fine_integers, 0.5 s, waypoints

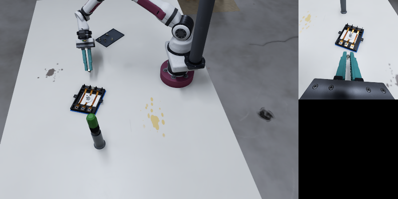R 433 -36 841, 1 70 -71, 100 -7 -5, 10. Camera 275 837 1661, -10 -61 -78, -99 15 1
43292,-3589,84130,-18371,-16758,-7001,1013

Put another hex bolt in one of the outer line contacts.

45269,2564,82084,-16505,-16378,-8725,3
